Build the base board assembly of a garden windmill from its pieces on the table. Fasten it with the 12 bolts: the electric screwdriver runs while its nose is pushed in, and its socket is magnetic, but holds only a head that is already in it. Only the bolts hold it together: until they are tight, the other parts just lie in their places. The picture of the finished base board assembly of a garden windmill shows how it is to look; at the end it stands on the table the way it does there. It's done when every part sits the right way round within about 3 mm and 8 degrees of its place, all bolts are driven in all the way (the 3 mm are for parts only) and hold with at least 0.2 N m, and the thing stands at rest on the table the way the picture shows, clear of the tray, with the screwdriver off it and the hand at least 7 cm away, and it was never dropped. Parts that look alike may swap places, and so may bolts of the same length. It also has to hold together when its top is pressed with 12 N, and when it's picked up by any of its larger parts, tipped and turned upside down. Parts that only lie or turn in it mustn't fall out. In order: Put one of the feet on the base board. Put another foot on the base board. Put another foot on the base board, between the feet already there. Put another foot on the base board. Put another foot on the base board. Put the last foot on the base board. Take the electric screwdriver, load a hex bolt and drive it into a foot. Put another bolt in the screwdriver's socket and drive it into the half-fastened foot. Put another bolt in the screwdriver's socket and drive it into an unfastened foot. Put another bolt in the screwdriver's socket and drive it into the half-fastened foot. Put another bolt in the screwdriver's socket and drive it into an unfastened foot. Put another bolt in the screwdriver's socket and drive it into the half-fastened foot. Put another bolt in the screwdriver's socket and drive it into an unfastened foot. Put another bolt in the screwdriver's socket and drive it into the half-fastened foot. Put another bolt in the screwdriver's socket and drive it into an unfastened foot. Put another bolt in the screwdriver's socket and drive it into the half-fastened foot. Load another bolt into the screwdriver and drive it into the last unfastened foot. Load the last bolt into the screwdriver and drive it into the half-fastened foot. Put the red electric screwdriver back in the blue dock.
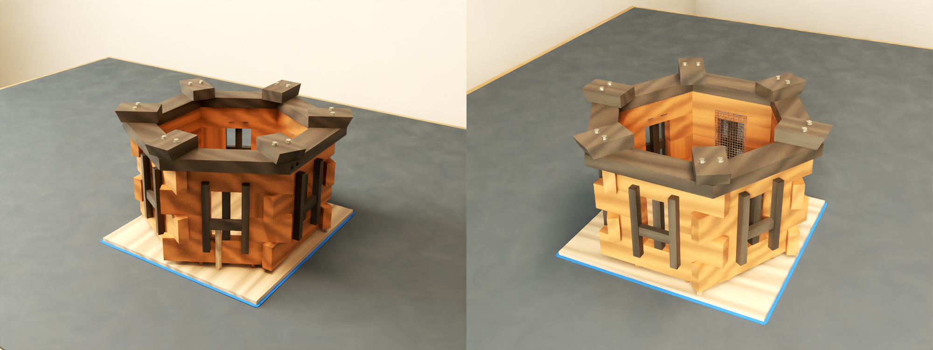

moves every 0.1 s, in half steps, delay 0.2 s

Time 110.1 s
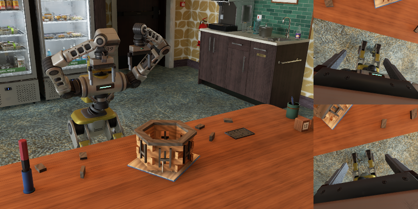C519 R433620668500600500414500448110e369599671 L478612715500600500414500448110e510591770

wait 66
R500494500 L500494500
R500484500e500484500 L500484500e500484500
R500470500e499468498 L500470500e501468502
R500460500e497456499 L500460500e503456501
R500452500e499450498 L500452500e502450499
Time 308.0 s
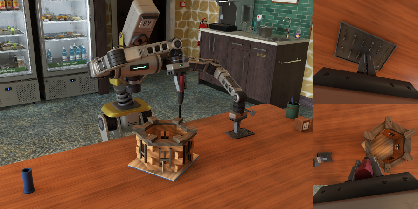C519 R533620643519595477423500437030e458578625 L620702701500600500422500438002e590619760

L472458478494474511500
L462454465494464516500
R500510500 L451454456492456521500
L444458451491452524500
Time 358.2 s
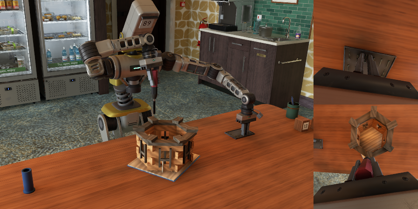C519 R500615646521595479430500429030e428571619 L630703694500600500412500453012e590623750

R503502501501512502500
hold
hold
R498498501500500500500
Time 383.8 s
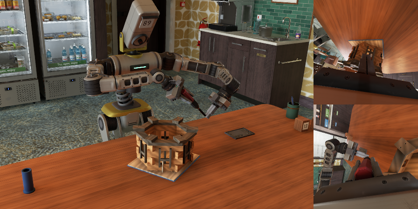C519 R545631639578558524474564428030e432606611 L567661657439575475549510413001e592620743

hold
hold
hold
hold
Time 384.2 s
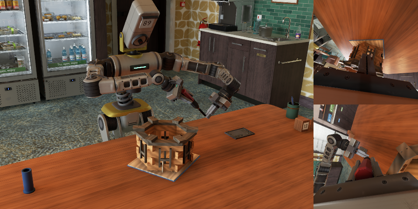C519 R545630639579556525481561423030e431607610 L567661657438575475548511413002e592620742

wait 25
L499500498500500500515
L499500498500500500510
hold
hold
hold
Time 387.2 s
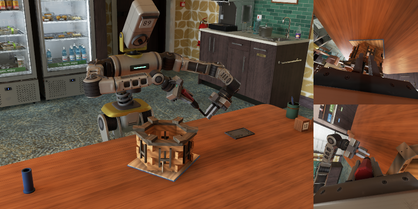C519 R545631639579556525481561423030e431607610 L567661657438575475548511413011e592620742

hold
L501500502
L503496503
R497496499500500500500 L510492507499500498500
R495494498 L521490512497506495500
R488486499499500503500 L529492520493514490500
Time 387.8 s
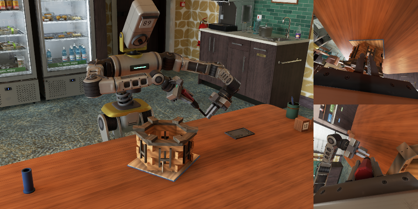C519 R545631639579556526481561423030e431608610 L567661657438575475548511413012e592620742

R477476497495500509500e488466499 L535500528487524482500
R463464497491502513500 L540510534485532476500
R451456498488502517500 L543520540483538473500
R443452500486502522500 L545528541482542471500
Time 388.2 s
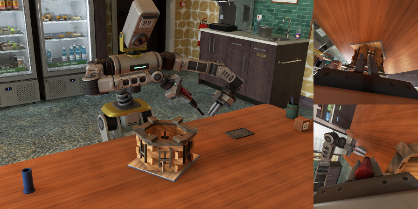C519 R542628638576560525479559422030e430604610 L573660661442578477539502408012e592618745

R439448502484502523500 L544530544481544469500
R439450506484502523500 L542534544484546470500
R438456509485502525500 L540536543487548471500
R438460509483502525500 L539536542487548473500
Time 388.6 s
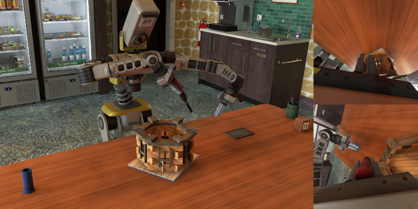C519 R530618638566573516469546417030e425592611 L583665670454587482507484402012e591616750

R439466510482500524500 L538538540489550472500
R440472512482502524500e488454523 L538540540492550473500
R439480510483502525500 L538540540495550474500e498502519
R441486511485502525500 L538540540495552476500
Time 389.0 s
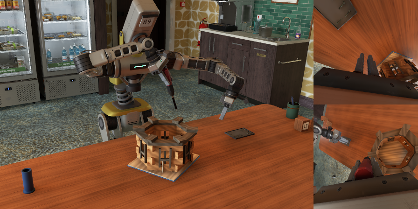C519 R516609641551586505461528412030e423581614 L592674680468594488467477409012e591616756

R445494510484502523500 L537540538497552475500
R451506509485502520500 L535544537500552476500
R464512508489502514500 L533544533501550478500
R476514505493500510500 L529546531502546481500
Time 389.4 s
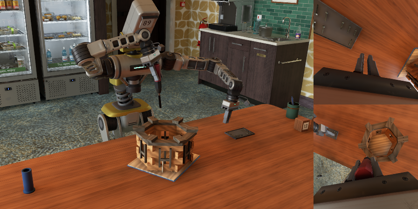C519 R503607643535594493456509411030e421572618 L600683688483598494430484430012e590616760

R487510501 L524546524503540483500
R496506500499500503500 L519544518503530488500
R498504501 L511538510501516493500
L504532505501506497500
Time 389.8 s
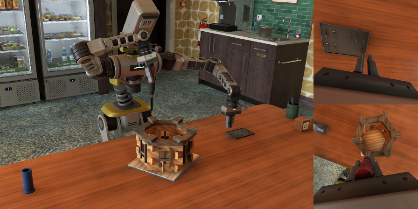C519 R498609644527595487455501411030e420571619 L607693695497600499409497459012e589617762

L503524503
L503516501
R500496500 L503508501
L505504502
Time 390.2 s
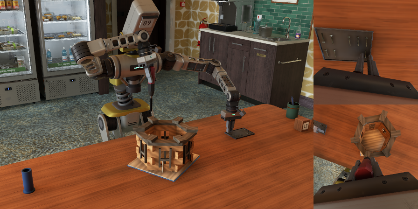C519 R497610644526596487455500411030e420571619 L609700696499600500406500466012e589619761

L508502503
L508500503
hold
L503500501
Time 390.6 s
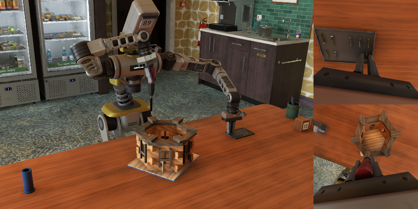C519 R497610644526596487455500411030e420571619 L610702697500600500406500466012e589620760

hold
hold
hold
hold
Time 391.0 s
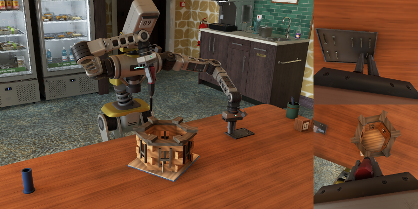C519 R497610644526596487455500411030e420571619 L611702697500600500406500466012e589620760

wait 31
R500500500 L502500499
R500506500 L501500493
R500510500 L501502488
R500512500 L503504492
R500510500 L501504497
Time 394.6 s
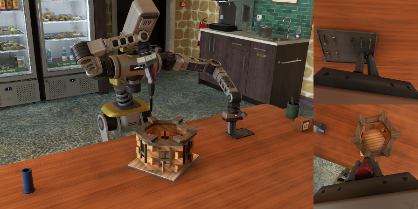C519 R497611644526596487455500411030e420571619 L611702696499600500406500466012e589620760

R498508501 L500506500
R497506499500504500500 L500506500
R499504498500510500500 L500504500
R500502500500512500500
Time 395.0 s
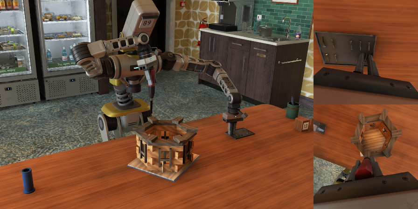C519 R497613644527596487455500411030e420573618 L611703695500600500406500466012e589621759

R500500500500514500500
R499500498500516500500
R499500498500516500500
R502498499500516500500
